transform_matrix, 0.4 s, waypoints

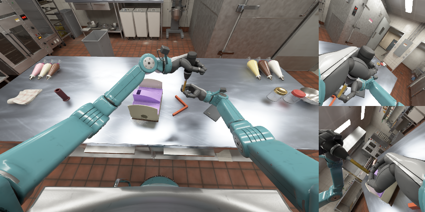R 536 -114 213, -47 86 17, 88 48 2, 0, tips 17 41 106, 19 54 107, 6 45 65. L 520 -170 359, -41 -88 -24, -90 43 -3, 0, tips 15 -43 122, 21 -47 124, 5 -41 122. Base. Head 1 52. Camera 140 1 607, 62 1 -79, 1 -100 0
right matrix: 0.065 0.879 -0.473 0.536 -0.157 0.477 0.865 -0.114 0.985 0.018 0.169 0.213; gripper: 0.000; thumb: 0.017 0.041 0.106; index: 0.019 0.054 0.107; middle: 0.006 0.045 0.065
left matrix: -0.128 -0.904 -0.409 0.520 -0.205 0.427 -0.881 -0.170 0.970 -0.029 -0.240 0.359; gripper: 0.000; thumb: 0.015 -0.043 0.122; index: 0.021 -0.047 0.124; middle: 0.005 -0.041 0.122
base: 0.000 0.000 0.000
head: 0.011 0.908

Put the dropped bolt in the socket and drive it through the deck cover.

right thumb: 0.018 0.044 0.104; index: 0.020 0.051 0.106
left matrix: -0.130 -0.904 -0.408 0.519 -0.210 0.427 -0.879 -0.170 0.969 -0.029 -0.245 0.360; thumb: 0.026 -0.075 0.104; index: 0.017 -0.015 0.102; middle: 0.005 -0.033 0.117
head: 0.013 0.907
